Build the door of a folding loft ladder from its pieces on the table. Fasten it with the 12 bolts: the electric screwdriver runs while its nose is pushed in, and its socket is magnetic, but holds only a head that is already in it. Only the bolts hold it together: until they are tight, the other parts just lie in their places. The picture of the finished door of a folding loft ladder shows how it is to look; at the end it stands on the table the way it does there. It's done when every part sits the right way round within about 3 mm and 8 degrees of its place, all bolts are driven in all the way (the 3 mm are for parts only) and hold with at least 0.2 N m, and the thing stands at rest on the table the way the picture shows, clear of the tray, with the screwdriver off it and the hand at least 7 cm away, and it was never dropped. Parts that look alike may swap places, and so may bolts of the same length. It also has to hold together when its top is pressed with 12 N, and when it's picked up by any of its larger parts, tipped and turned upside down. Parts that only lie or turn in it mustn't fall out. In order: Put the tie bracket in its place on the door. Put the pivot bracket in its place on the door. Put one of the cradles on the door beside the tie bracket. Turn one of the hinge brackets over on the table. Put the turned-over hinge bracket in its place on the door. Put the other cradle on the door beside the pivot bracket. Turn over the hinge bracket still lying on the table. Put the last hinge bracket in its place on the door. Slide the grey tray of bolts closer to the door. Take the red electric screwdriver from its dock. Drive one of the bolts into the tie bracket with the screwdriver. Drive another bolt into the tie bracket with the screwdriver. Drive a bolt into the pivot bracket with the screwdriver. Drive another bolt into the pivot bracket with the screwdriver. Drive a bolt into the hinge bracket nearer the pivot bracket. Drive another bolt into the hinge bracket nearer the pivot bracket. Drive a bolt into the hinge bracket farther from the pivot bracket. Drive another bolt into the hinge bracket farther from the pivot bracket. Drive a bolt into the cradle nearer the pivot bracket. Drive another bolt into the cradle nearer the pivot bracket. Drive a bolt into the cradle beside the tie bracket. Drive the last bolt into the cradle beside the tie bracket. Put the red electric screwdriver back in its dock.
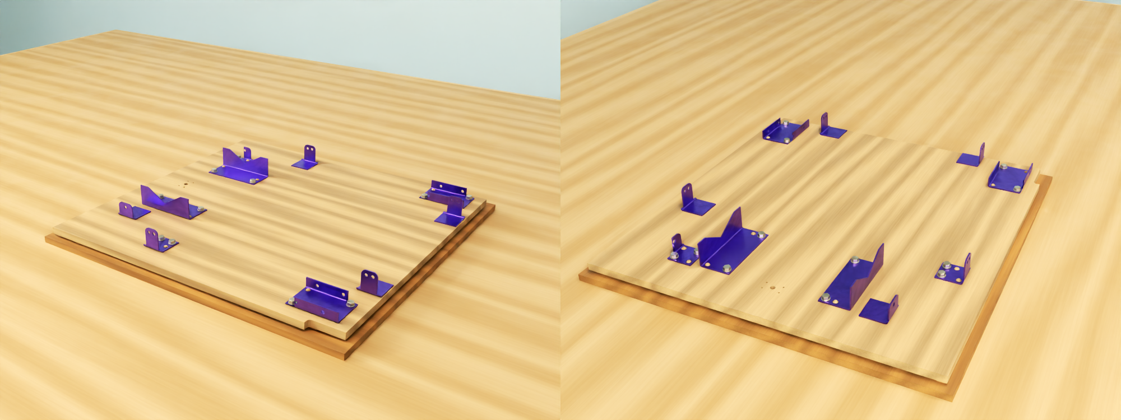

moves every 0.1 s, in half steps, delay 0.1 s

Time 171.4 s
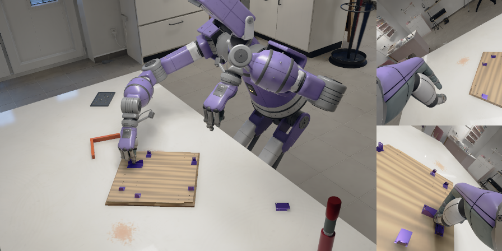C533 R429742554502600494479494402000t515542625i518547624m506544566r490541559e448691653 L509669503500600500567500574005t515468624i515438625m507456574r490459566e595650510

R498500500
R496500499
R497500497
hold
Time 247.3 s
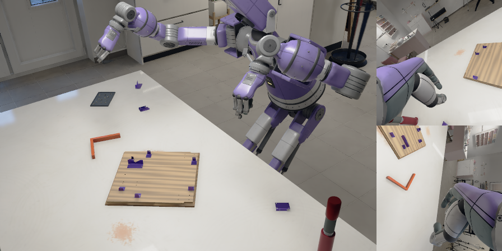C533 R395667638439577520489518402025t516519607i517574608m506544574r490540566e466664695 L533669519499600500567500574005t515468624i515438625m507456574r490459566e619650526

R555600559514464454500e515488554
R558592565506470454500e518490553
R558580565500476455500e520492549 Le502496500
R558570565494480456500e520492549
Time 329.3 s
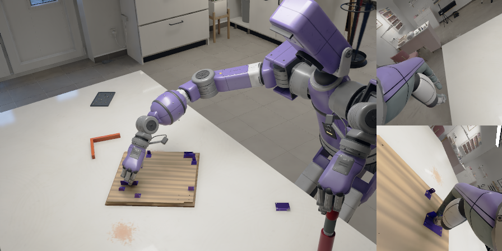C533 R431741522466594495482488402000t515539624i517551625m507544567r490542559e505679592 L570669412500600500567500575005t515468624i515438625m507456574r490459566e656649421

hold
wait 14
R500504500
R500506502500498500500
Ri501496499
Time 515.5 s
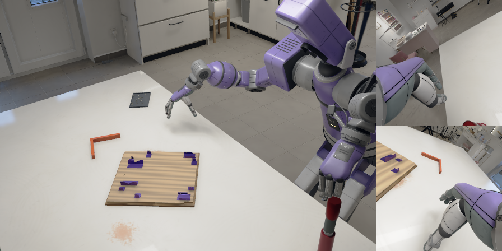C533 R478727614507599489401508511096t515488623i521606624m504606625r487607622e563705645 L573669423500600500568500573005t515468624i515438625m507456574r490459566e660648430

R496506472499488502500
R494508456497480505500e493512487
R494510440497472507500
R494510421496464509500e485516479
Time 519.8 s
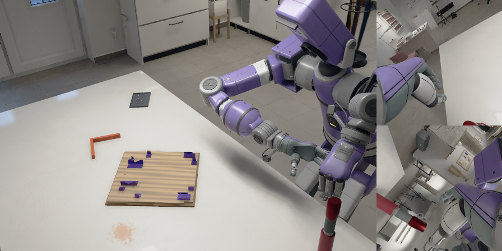C533 R580694471503501400600500503096t515488623i521606624m504606625r488607622e511681578 L573669423500600500568500573005t515468624i515438625m507456574r490459566e660648430

R500520484
R501532469
R502544456
R502554446499500502500
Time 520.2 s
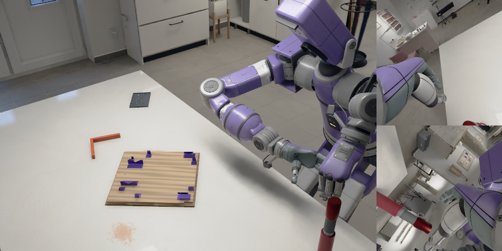C533 R580700466503501400600500503096t515488623i521606624m504606625r488607622e511680573 L573669423500600500568500574005t515468624i515438625m507456574r490459566e660648430

R501560444e517500432
R502558448
R502546456
R503534469
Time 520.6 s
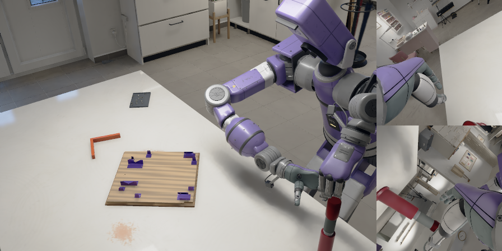C533 R581711455503500400600501503096t515488623i521606624m504606625r488607622e515680560 L573669423500600500568500574005t515468624i515438625m507456574r490459566e660648430

R502522481
hold
R500502498
hold
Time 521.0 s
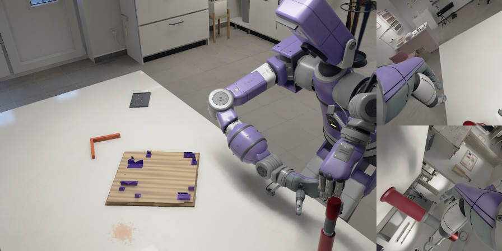C533 R581715452503500400600501503096t515488623i521606624m504606625r488607622e517682555 L573669423500600500568500573005t515468624i515438625m507456574r490459566e660648430

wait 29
R501500496
R499500488
R501498477
R502498465
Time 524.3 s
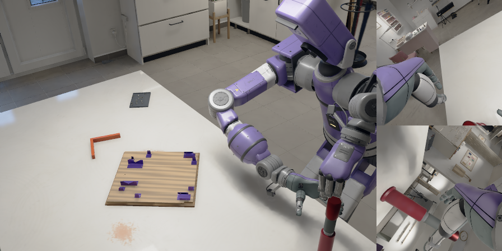C533 R581715451503500400600501503096t515488623i521606624m504606625r488607622e518682554 L573669423500600500568500573005t515468624i515438625m507456574r490459566e660648430

R501498452
R503498442e524480445
R504498436502500500500
R504498439
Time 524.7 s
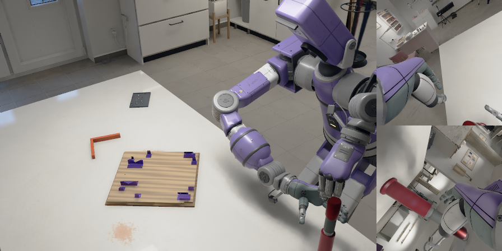C533 R581715441503500400600500503096t515488623i521606624m504606625r488607622e521679546 L573669423500600500568500574005t515468624i515438625m507456574r490459566e660648430

R503500444e531502458
R501502452
R501502461e525512476
R501500471
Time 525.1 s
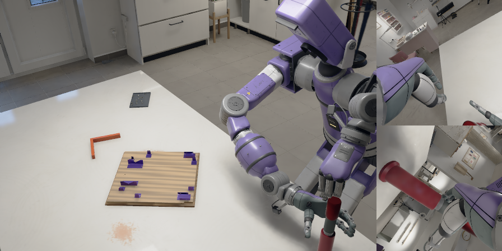C533 R582714429503501400600500503096t515488623i521606624m504606625r488607622e528678536 L573669423500600500568500574005t515468624i515438625m507456574r490459566e660648430

R500500482
R499500488e507510494
R501502494
hold
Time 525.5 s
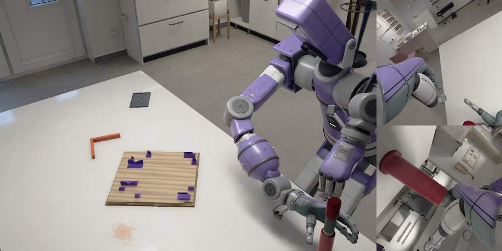C533 R582715425503501400600500503096t515488623i521606624m504606625r488607622e531679534 L573669423500600500568500573005t515468624i515438625m507456574r490459566e660648430

hold
R500500500
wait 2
Rt502505501i500489503m500497500
Rt508522504i500457498m501477498r500485502
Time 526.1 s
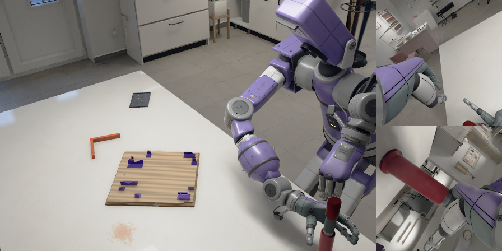C533 R582715424503501400600500503096t515488623i521606624m504606625r488607622e531680534 L573669423500600500568500573005t515468624i515438625m507456574r490459566e660648430

Rt514549498i499436473m501441474r501449491
Rt516565483i499449442m502441452r502432461
Rt509555477i500481445m499463445r502450438
Rt505528483i500500469m500490464r502482448
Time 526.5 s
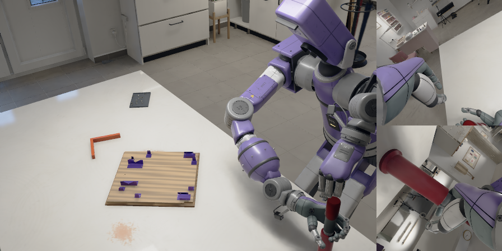C533 R583715424503501400600500503000t529534623i520541598m505550601r489556611e531680533 L573669423500600500568500573005t515468624i515438625m507456574r490459566e660648430

Rt502510491i500503489m501498486
Rt501506494i500503491m501500492r500502490
Rt501502497i500504491m501501492r500503492
Rt500502498i500505491m500502492
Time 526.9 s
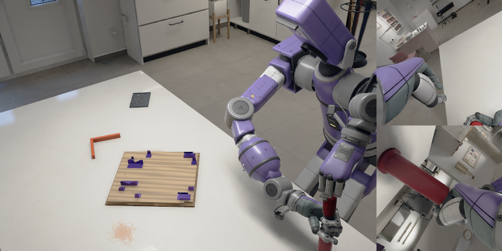C533 R583714424503501400600500503000t534561606i520537571m506537571r490535565e531679533 L573669423500600500568500573005t515468624i515438625m507456574r490459566e660648430

R495498503i500506491m500503491r500504492
R495492505i500507491r500505492e494506510
R495480505t500503498i500507491m500504492
R497468505i500508491m500505493r499507493e489498513
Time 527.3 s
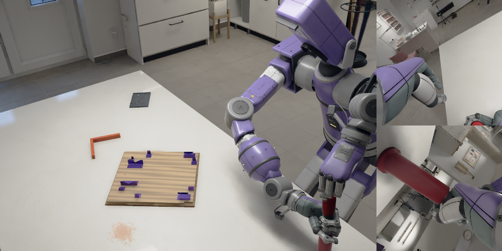C533 R583714424503501400600500503000t534561604i520537568m506536567r491534561e531680534 L573669423500600500568500573005t515468624i515438625m507456574r490459566e660648430

R497450505m500506493e485492514
R497440503m500507493r499508493
R498430500t500503498e483474508
R498426499m500508493r499509493
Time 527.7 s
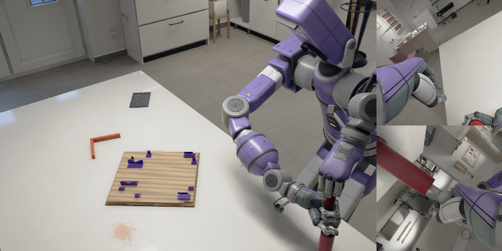C533 R582705425503500400600500503000t535562604i520537567m506536566r490534560e528679536 L573669423500600500568500573005t515468624i515438625m507456574r490459566e660647430

R498426500i501509492
R500428500r499510493
R500440500
R500446500m500508494
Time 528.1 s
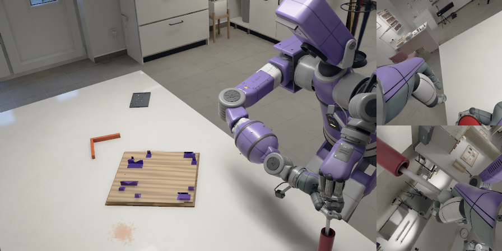C533 R582690424503500400600500503000t535563603i520537567m506536566r490534560e525671537 L573669423500600500568500573005t515468624i515438625m507456574r490459566e660648430

R502460500
R502474500
R502488500
hold
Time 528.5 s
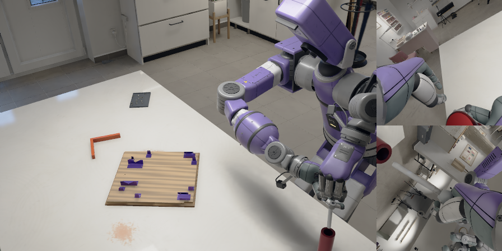C533 R582682424503500400600500503000t535563603i520537567m506536567r490534560e525666537 L573669423500600500568500573005t515468624i515438625m507456574r490459566e660648430

Rm500508494
Ri500509492
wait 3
R500498500502500500500r500510493
hold
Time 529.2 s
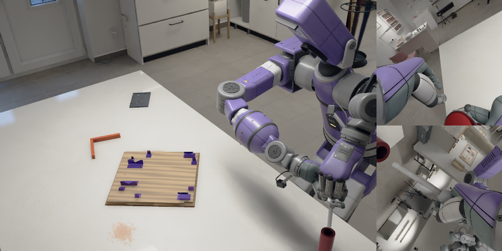C533 R582681424503500400600500503000t535563603i520537567m505537567r490534561e525665537 L573669423500600500568500573005t515468624i515438625m507456574r490459566e660648430

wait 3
Rr499510493
hold
B500499500
B501495500
B501491500
B502487500
